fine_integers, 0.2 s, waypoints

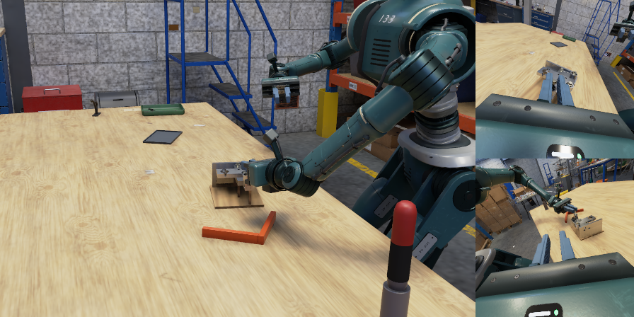R 342 -112 958, 9 98 -16, 99 -10 -10, 20. L 464 193 864, 41 -90 -16, -91 -42 0, 11. Base. Camera 585 1378 1267, -7 -95 -31, -100 7 1
34217,-11206,95764,-14463,-11971,-11163,1953,46405,19340,86393,16579,-10604,14160,1071,0,0,0

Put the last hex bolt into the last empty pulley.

34295,-11198,95771,-14413,-12080,-11216,1952,46362,19325,85779,16589,-10604,14160,594,-16,42,3
